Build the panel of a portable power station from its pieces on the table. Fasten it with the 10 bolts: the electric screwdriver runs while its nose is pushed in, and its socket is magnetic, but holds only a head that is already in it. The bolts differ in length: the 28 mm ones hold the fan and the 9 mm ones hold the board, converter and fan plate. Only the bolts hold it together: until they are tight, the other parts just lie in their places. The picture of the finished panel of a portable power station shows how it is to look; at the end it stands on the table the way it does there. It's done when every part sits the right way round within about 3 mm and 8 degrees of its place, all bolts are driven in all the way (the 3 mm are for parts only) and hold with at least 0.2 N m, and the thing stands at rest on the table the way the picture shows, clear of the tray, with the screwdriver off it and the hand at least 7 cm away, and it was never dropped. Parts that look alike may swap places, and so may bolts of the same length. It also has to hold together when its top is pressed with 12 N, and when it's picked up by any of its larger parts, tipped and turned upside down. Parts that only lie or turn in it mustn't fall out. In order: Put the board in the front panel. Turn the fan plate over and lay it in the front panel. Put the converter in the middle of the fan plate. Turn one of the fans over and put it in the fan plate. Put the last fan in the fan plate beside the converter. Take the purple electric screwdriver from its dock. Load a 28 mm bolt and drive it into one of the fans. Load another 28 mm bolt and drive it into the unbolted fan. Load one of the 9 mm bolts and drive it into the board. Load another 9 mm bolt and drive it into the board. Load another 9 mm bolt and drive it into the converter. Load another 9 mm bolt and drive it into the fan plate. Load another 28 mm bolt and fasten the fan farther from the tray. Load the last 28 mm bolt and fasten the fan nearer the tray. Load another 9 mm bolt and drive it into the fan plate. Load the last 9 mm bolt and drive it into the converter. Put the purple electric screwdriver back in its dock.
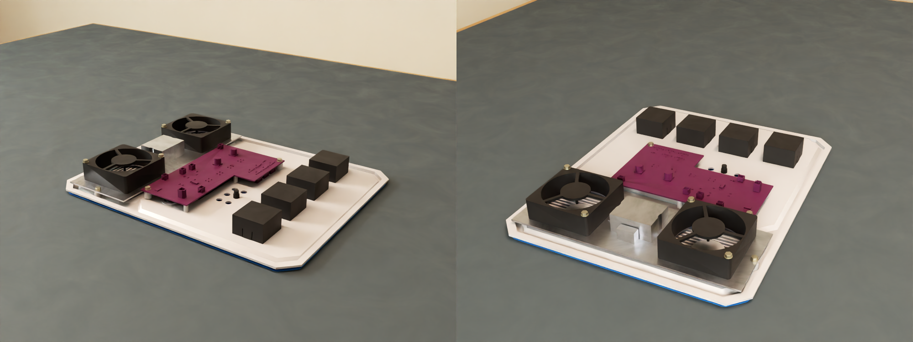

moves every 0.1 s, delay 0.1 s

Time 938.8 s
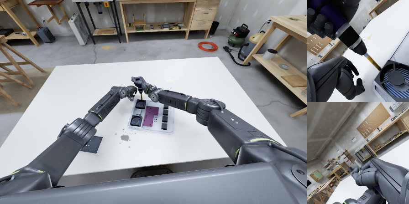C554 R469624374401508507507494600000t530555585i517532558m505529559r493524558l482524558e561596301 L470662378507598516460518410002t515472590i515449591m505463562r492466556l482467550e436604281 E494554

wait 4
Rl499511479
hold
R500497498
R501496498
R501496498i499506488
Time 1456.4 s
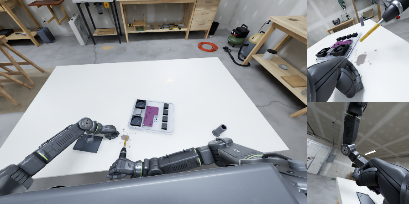C554 R458647251418551476443423528000t529555585i517533556m505530558r492524557l482524555e576620270 L444677302516595472413500452000t515466589i516455591m506463553r492464548l482466543e398604241 E494554

R511527484516481489500r499510487
R512527486516481489500t499501500
R513527489516481489500
R512527491516481489500
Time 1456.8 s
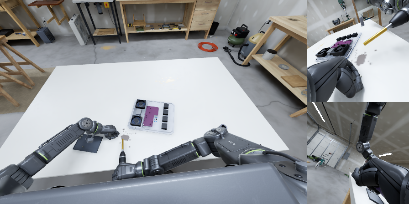C554 R462656246429564470432427504000t529555585i517533556m505530558r492524557l482524555e573616279 L444677302516595472413500452000t515466589i516455591m506463553r492464548l482466543e398604241 E494554

R508530496516481489500
R501533501515483490500l499511483
R491533507511488492500t499502500
R483531511507493495500
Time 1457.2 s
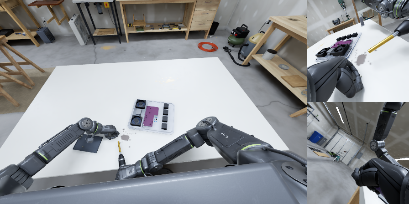C554 R464666244442576469426435479000t529555585i517533556m505530558r492524557l483524555e565611288 L444677302516595472413500452000t515466589i516455591m506463553r492464548l482466543e397604241 E494554

R482524512
R486517512
R491510510
R495506508e492501499
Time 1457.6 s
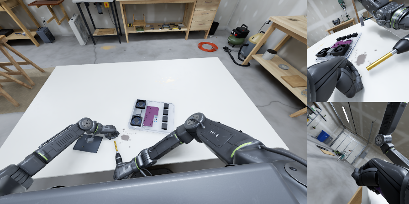C554 R459674248446578469426438474000t529555586i517533556m505530558r492525557l483524555e553609291 L445677301516595472413500452000t515466589i516455591m506463553r492464548l482466543e398603241 E494554

R497503506
hold
R500500501
R501499500502500500500
